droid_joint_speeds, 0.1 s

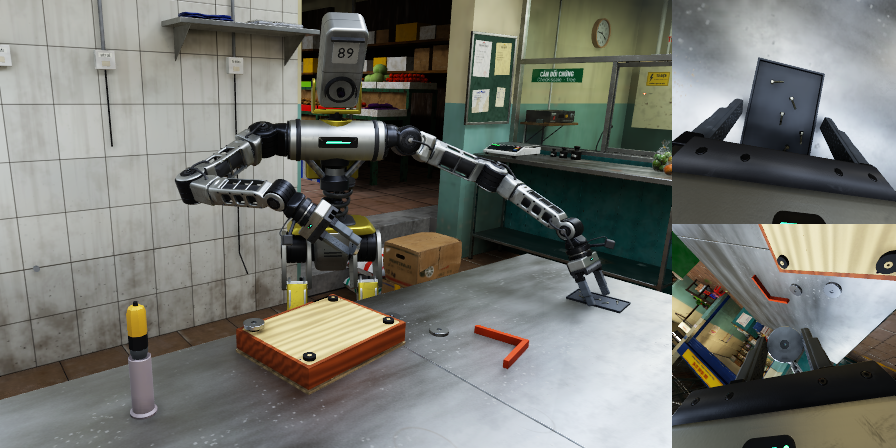R joints 63 41 -71 100 -82 43 92, 482 -10 220, 18 81 -56, -68 -31 -67, 47. L joints 7 70 -24 46 -96 35 3, 356 739 17, 38 32 -87, 63 -77 0, 109. Torso joints 436. Base. Camera 1701 -193 587, -96 12 -25, 11 99 2

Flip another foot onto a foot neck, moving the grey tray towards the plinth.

[0.00, 0.00, 0.00, 0.00, 0.00, 0.00, 0.00, 0.66, 0.04, -0.01, 0.01, -0.04, 0.02, 0.03, -0.06, 0.37, 0.000, 0.000, 0.000, 0.00]
